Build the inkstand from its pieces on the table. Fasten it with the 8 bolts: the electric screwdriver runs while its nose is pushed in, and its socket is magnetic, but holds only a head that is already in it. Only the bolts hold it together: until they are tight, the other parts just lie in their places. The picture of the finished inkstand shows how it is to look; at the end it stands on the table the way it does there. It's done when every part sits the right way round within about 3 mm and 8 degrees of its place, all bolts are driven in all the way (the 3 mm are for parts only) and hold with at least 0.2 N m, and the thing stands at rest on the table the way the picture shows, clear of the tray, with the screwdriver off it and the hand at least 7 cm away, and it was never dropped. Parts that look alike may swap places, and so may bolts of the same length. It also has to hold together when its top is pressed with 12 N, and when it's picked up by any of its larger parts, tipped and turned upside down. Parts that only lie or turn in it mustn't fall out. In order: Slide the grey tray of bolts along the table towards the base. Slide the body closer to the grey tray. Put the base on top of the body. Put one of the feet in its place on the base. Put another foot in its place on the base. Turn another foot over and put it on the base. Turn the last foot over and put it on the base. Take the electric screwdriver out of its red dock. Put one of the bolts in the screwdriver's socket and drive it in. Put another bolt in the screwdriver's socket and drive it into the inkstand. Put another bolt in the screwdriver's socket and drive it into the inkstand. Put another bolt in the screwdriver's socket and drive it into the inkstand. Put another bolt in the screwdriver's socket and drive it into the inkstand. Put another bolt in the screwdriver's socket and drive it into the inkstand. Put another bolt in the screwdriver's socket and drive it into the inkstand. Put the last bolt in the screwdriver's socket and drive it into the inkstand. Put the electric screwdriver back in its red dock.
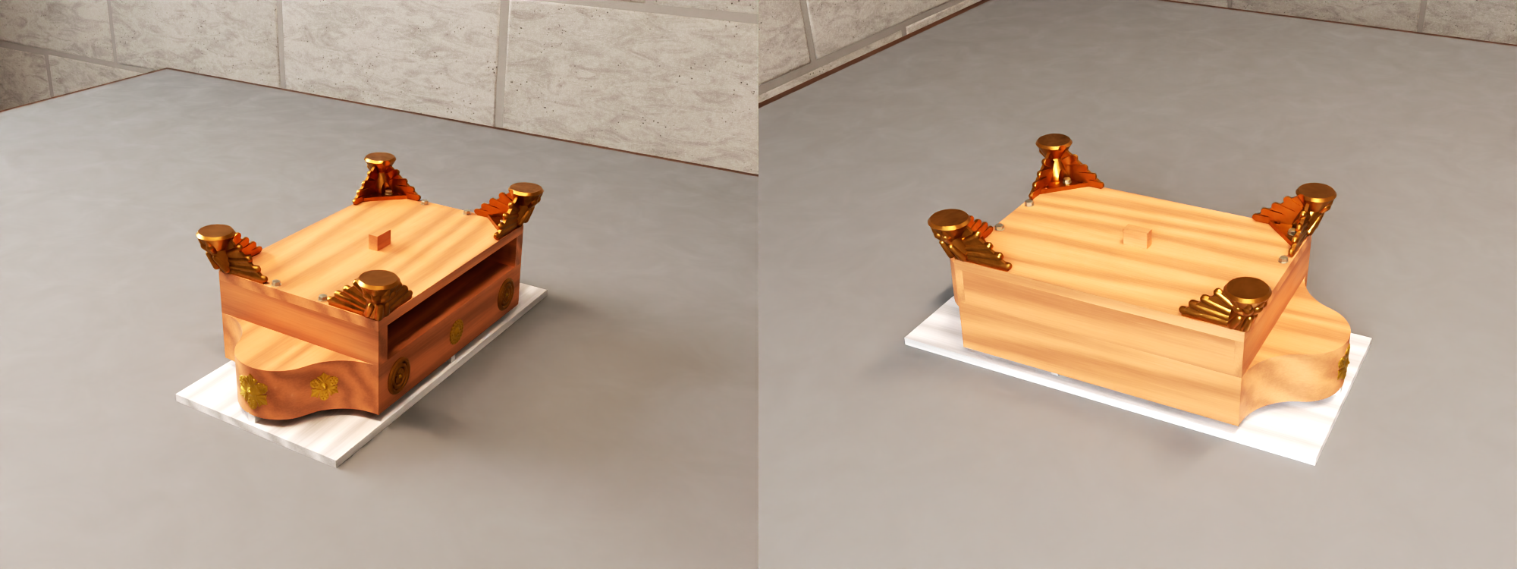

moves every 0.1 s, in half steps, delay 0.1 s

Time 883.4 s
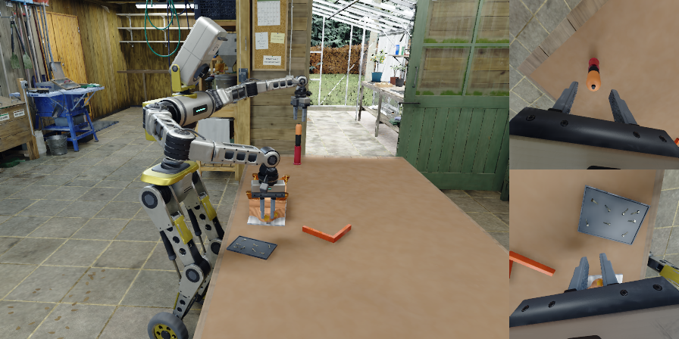C519 R510638526499600500401499488021e443567508 L564595747500600500559500419058e494549737

R467550432500438500500
R472540446500446500500
R477532458500458500500
R486520471500472500500
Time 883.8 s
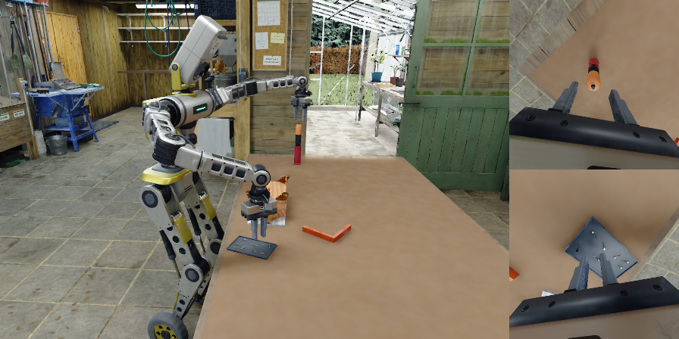C519 R502650510499600500419500442021e435570505 L564595747500600500559500419058e494548737

R491512483500484500500
R495506492498492500500
hold
hold
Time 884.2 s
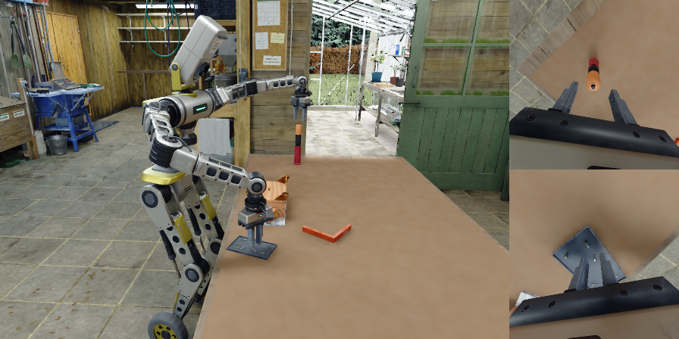C519 R501652507499600500425499434021e434571505 L564594747500600500559500419058e494548737

hold
hold
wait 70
L500508500
L500524500
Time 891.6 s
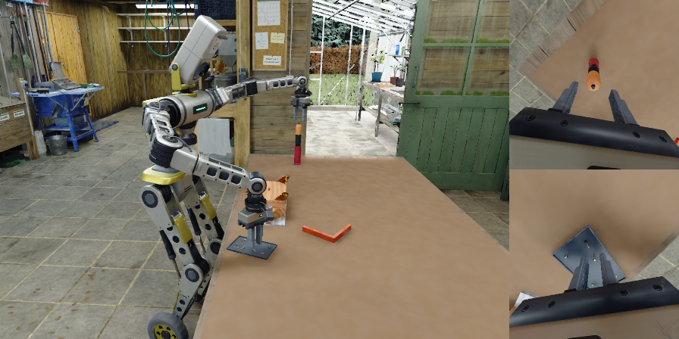C519 R501652507499600499425499433021e434571505 L564595747500600500559500419058e494548737

L498544500
L498562498
L498568498
L498566500
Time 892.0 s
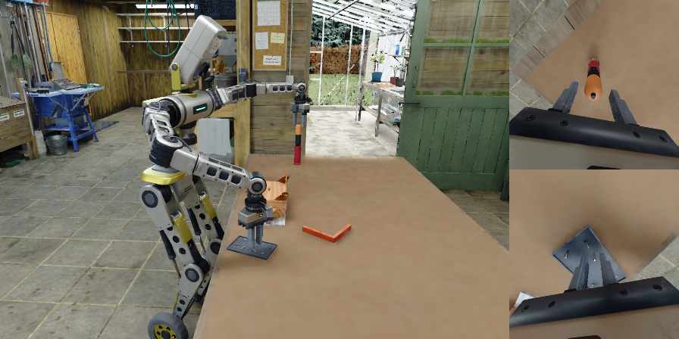C519 R501652507499600499425499433021e434571505 L564605747500600500559500419058e493551738

L498556500
L498540500
L500522500
L500508500
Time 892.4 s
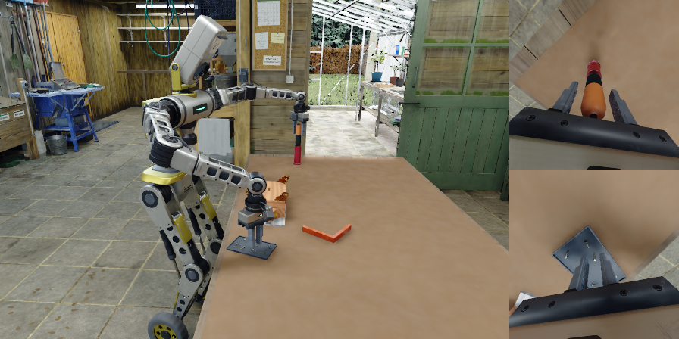C519 R501652507499600499425499433021e434571505 L564616747500600500559500419058e493554738

L500502500
hold
hold
L500500500500500500460
L500500500500500500460
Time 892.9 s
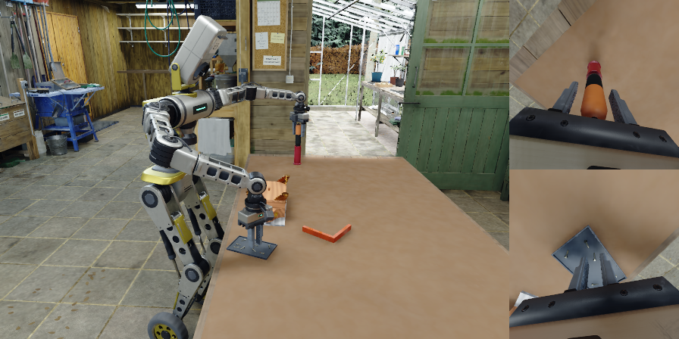C519 R501652507499600499425499433021e434571505 L564616747500600500559500419058e492554738

L500500500500500500460
L500500500500500500490
L500500500500500500490
L500500500500500500490
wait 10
L500498500
L500486500
L500468500
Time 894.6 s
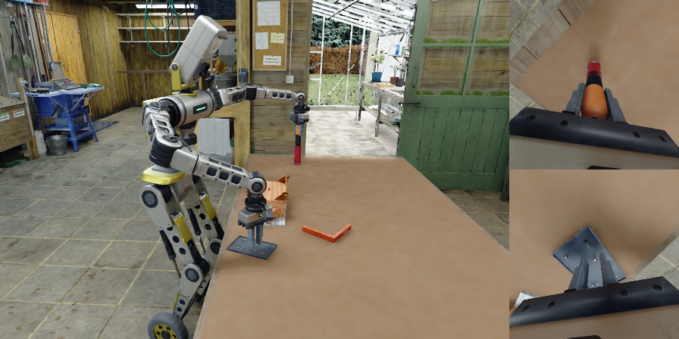C519 R501652507499600499425499433021e434571505 L564616747500600500559500419034e492554738

L502440500
L502420498
L502410498
L500410500
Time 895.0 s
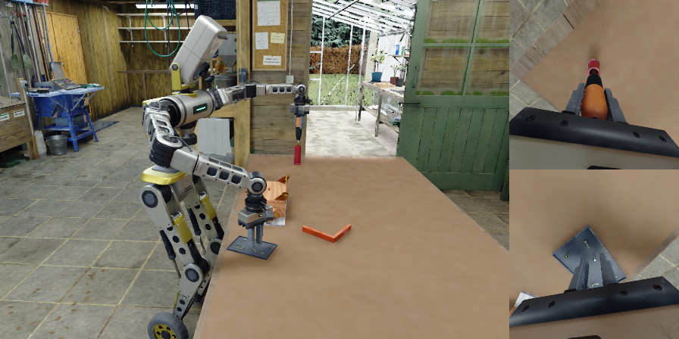C519 R501652507499600499425499433021e434571505 L564603747500600500559500419034e492552738

L498418502e505472492
L500426500
R500500500 L500444500
L500462500
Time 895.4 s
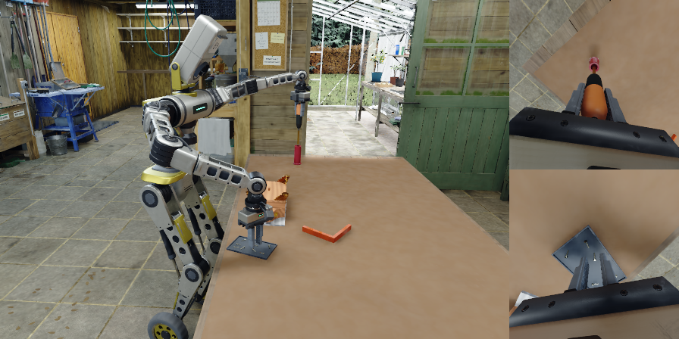C519 R501652507499600499425499433021e434570505 L564585747500600500559500419034e494545736

L498480500
hold
hold
hold
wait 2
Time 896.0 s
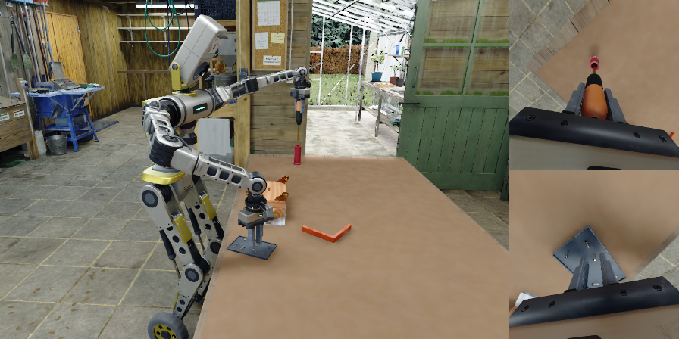C519 R501652507499600499425499433021e434570505 L564583747500600500559500419034e494545736

hold
hold
L500496500
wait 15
R500502500
R502516500502492498500
R504530498502484498491
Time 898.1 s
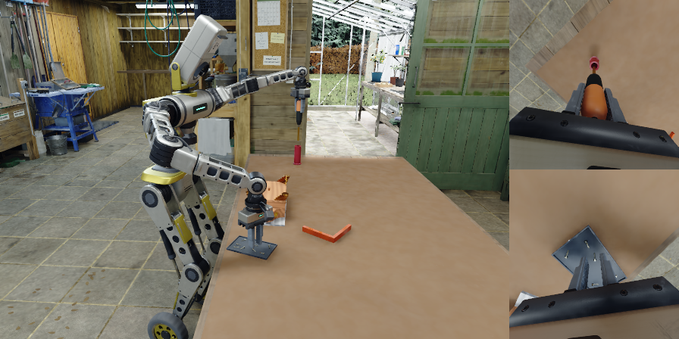C519 R501652507500600499426499433021e434571505 L564583747500600500559500419034e495545735

R502532498502486500500
R500526500500492500500
hold
R500504500
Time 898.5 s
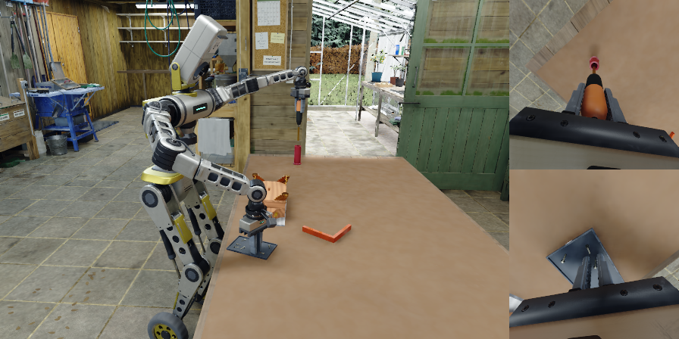C519 R501658507500600500432500427012e436573506 L564583747500600500559500419034e495545735

R500502500
R500502500500500500487
L500498498
hold
hold
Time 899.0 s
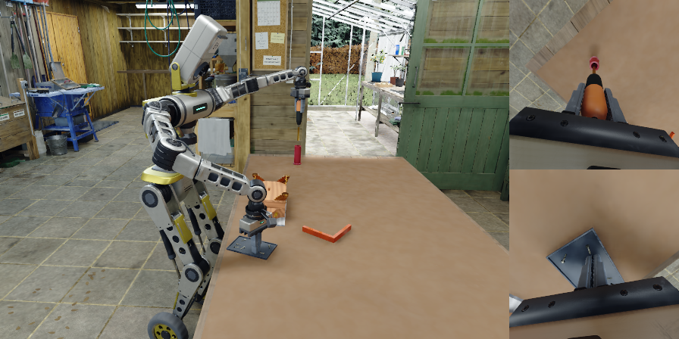C519 R501658507500600500432500427001e436573506 L564583747500600500559500419034e495545735

hold
hold
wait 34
R498496500 L495496488498502498500
R498486500 L490496473496504498500
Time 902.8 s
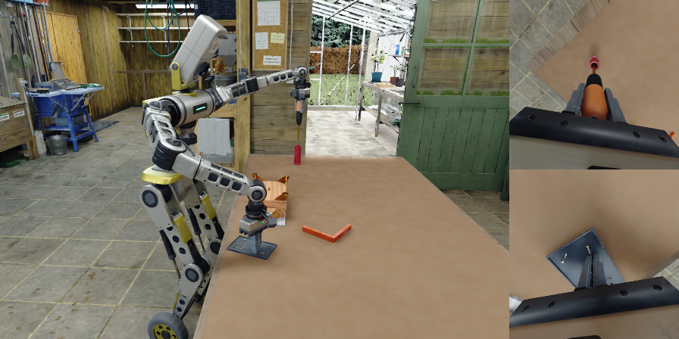C519 R501658507500600500432500427001e436573506 L564583747500600500559500419034e495545735

R500470502502502500500 L480496449492510499500
R500458506504506500500 L472496424490514499500
R499456516510516501500 L465494406488518499500
R494460531518528505500 L460494399486520499500
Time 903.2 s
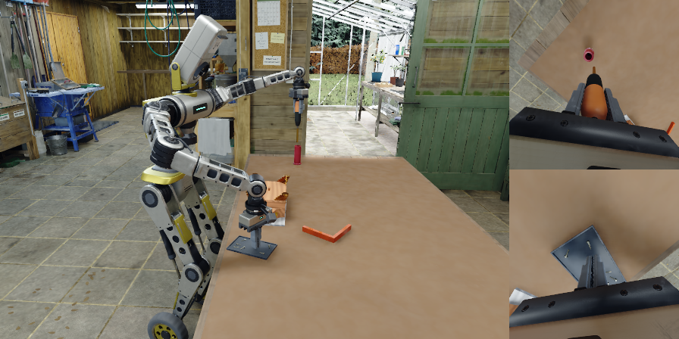C519 R501653508500600501431501428001e434571505 L560583737501600495553495415034e490548739

R493462545525538506500 L460494397484520499500
R494460551529546506500 L460492397484520499500
R496458552529548506500 L460490395486520499500
R496458552529548506500 L458494395486518499500
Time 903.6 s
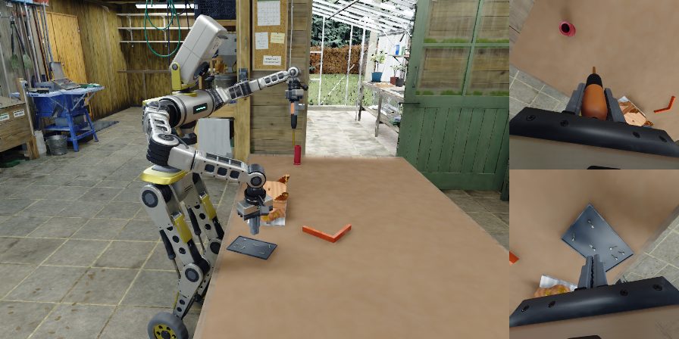C519 R500643518500598521411509455001e430569503 L551581712501599483538484409034e485551742

R496458552531546506500 L462496395484518499500
R498460554531546506500 L464498396484520499500
R498460552531548508500 L466498394486520499500
R498458552531548508500 L468500392486520499500e515482489
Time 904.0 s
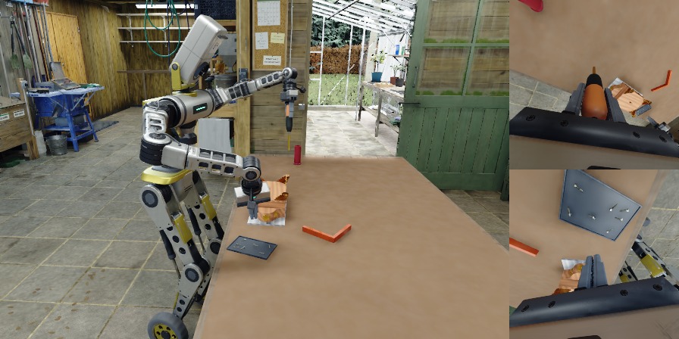C519 R499635528505592538402511486001e426568502 L544581692500597474527475407034e486551742

R496458550529546506500 L468500392484520499500
R497460546526542504500 L468498392484520497500
R499466540524538504500 L468500392484520499500e528478476
R501472534520532504500 L468500392484520499500
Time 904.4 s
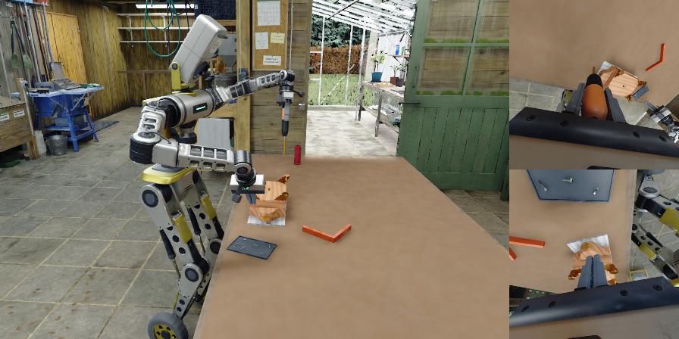C519 R499626539517583553403506522001e419567501 L536581669496594465512466407034e490548739

R502488530514522503500 L468498394486518497500
R506506528508512501500e502498500 L468498394486518497500
R508518523504506502500 L470500394484520499500
R507516516 L472500392484520499500e542472449
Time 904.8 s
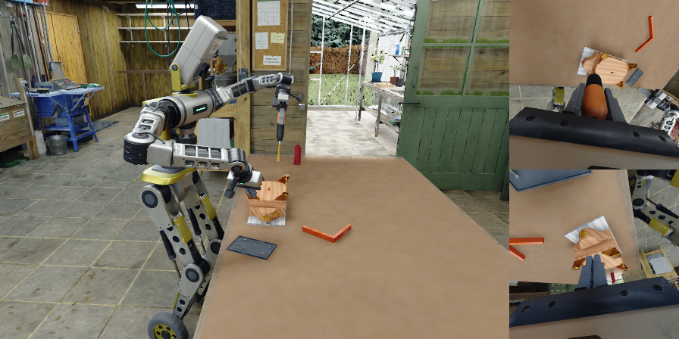C519 R499623546525577558408500539001e416567500 L529582647492590457499456410034e498543732

R503510508 L474502392486518497500
R500504502 L476502394486518497500
L478502393484518499500
L480502393484518499500
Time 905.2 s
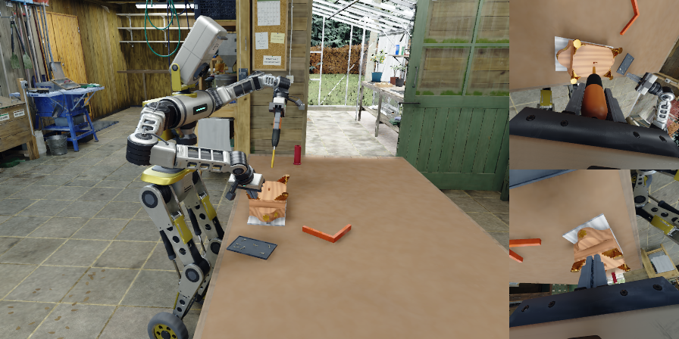C519 R500626548525577559408499540001e418568500 L523583624486585449485448416034e507538720

L478502391484518497500e540492421
L476502392486518497500
L478500395486518499500
L478502399486518499500
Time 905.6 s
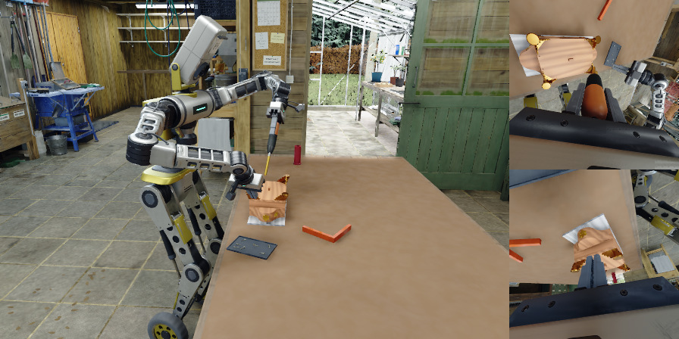C519 R500626548525577558408500540001e418568500 L518584601480580443474440425034e516536703

L481506413486514499500
L483512431490510499500
L486516451494506498500
L490516469
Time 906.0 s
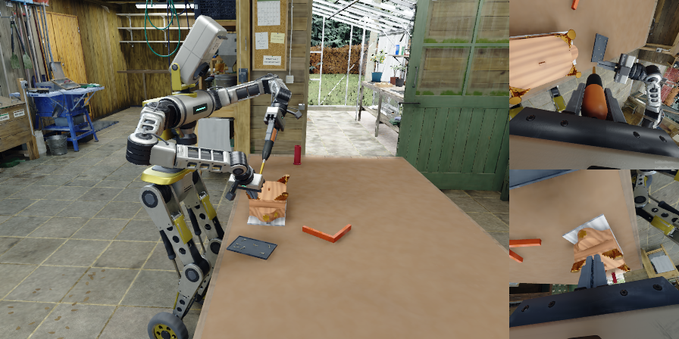C519 R500626548525577558408500540001e418568500 L514586583474575440465434433034e521539688

L495512484
L498504494
L500500498498500500500
L500498500
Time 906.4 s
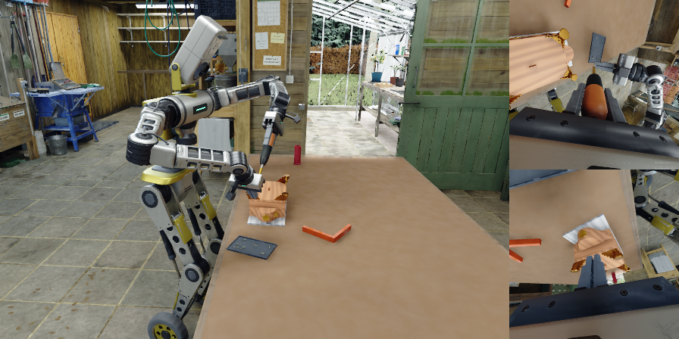C519 R500626548525577559408500540001e418568500 L512589578473575439464434434034e522540683

hold
hold
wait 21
R498498504
R497494510
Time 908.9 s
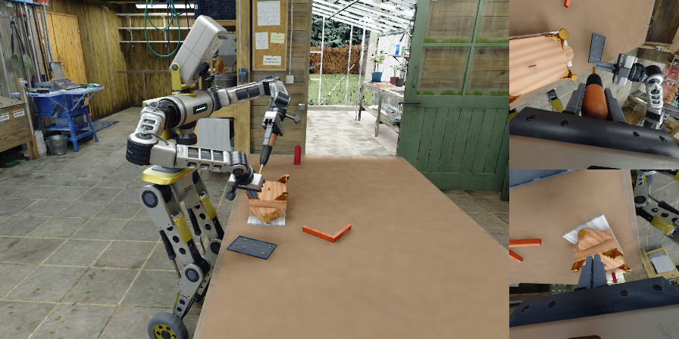C519 R500626548525577559408500540001e418568500 L512589578473575439464434434034e522541683

R497490512
R499490510
R500490506
R500494504
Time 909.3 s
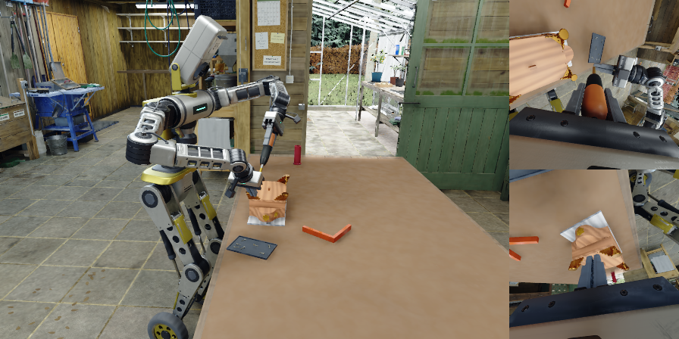C519 R500624550525577558408500540001e418567500 L512589578473575439464434434034e522541683

hold
hold
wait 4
R500498500
R500496504
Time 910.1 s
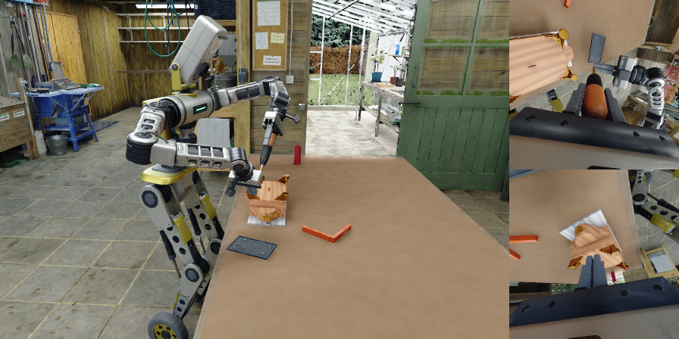C519 R500623550525577559408500540001e418567500 L512589578473575439464434434034e522541684

R502494506
R503494508
R503492508
R503490508
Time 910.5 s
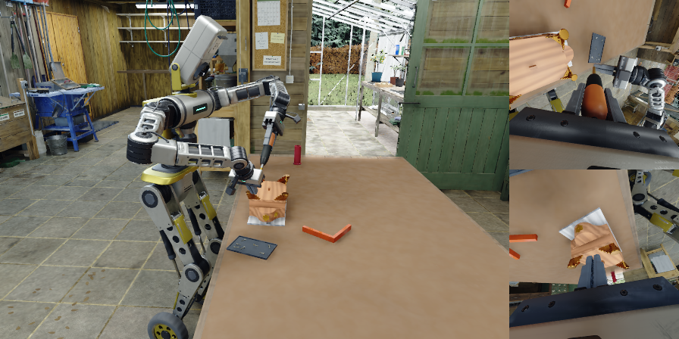C519 R500622551525578558408499540001e418567500 L512588579473575439464434434034e522540684

R505488508
R505488510
R505488512
R507488512
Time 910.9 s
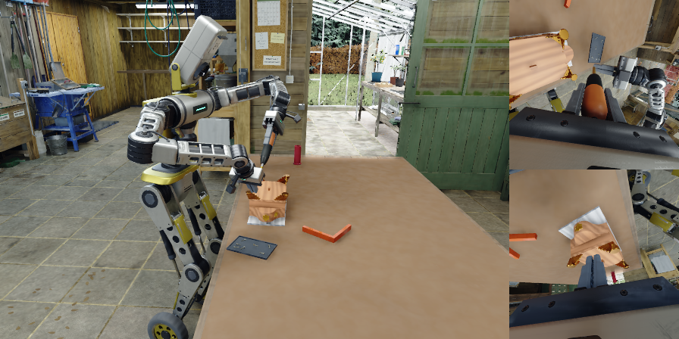C519 R500622552525578558408499540001e419566500 L513588579473574439464433434034e522540684

R507488512
hold
hold
R503490508
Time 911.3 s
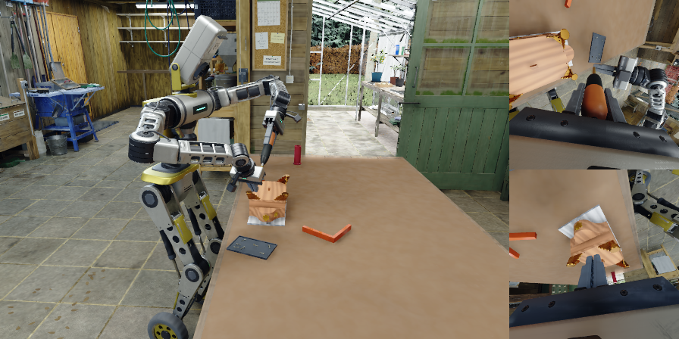C519 R501621552525578557409499540001e419566500 L513588579473575440464434434034e522540684

R502492506
R502496502
R500500500
R498504498
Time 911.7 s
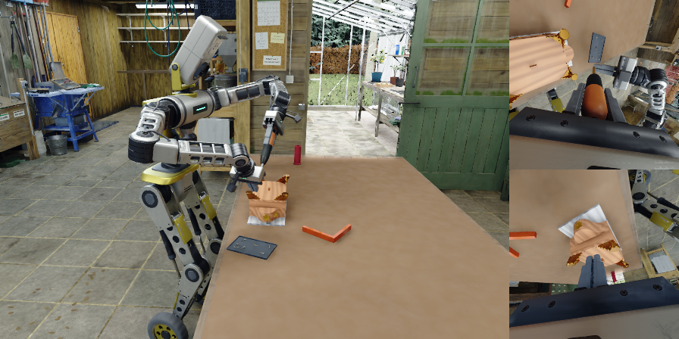C519 R501621552525578558408499540001e419567500 L513588579473575439464434434034e522540684

R498504496
hold
hold
hold
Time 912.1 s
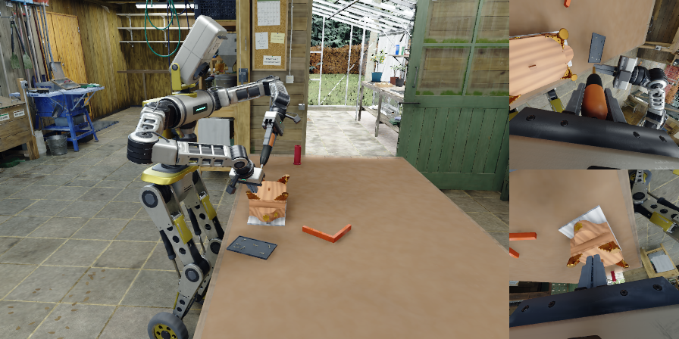C519 R501622552525577558408500540001e418567500 L512589578473575439464434434034e522541683

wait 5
R500502500
hold
hold
R500502500500500500515
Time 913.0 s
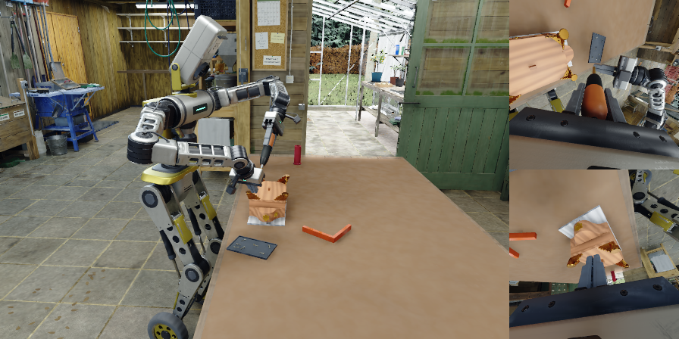C519 R501622552525577559408500540001e418567500 L512589578473575439464434434034e522541683

hold
hold
hold
hold
hold
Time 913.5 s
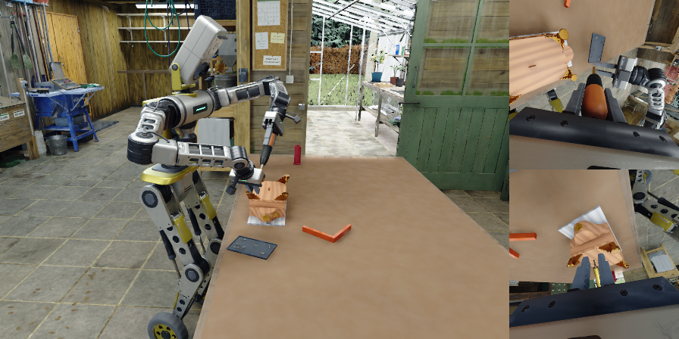C519 R501622552525577559408500540015e418567500 L512589578473575439464434434034e522541683

hold
hold
hold
hold
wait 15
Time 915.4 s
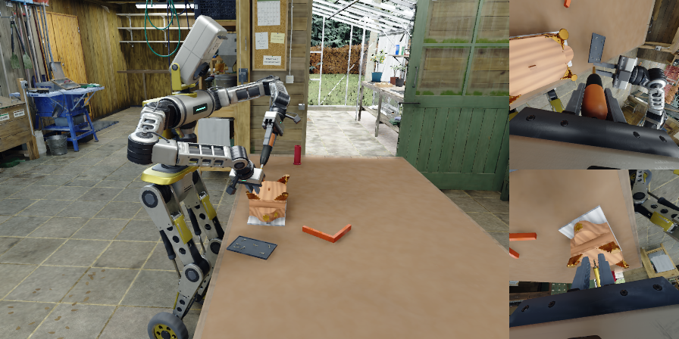C519 R501622552525577559408500540015e418567500 L512589578473575439464434434034e522541683

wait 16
R498498498 L500496502
R495486490 L503488514502498500500
R490482477496504502500 L508478531508494499500
R485510461487520513500 L515474563526486494500e480444530
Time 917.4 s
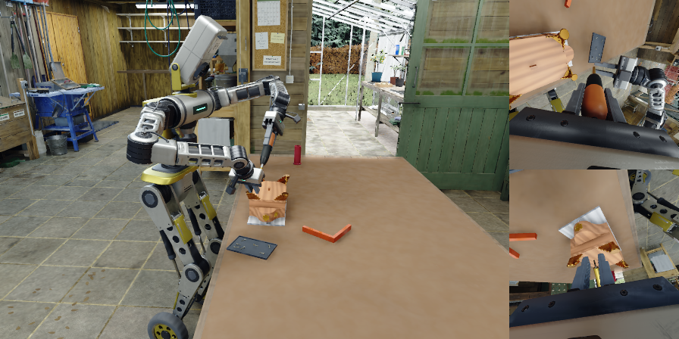C519 R500621551525577559408500540015e418567500 L513588579474575439465434434034e521540684

R480546449476536526500 L521478593543476491500
R476572442468548532500 L526484608555470488500
R473584438465552535500 L530490610561468487500
R473584438465552537500 L532498600559468488500
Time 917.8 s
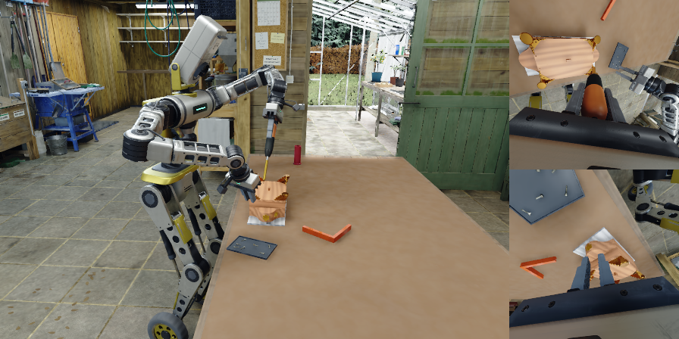C519 R496629541523589540421494561015e415565500 L517584597487591460474458413034e516526690

R473580440467552535500 L530506582551472488500e477456482
R476568450470544530500 L522520558535480491500
R481554459476536524506 L515532537522488496500
R486536473483526517500 L507536519512494499500
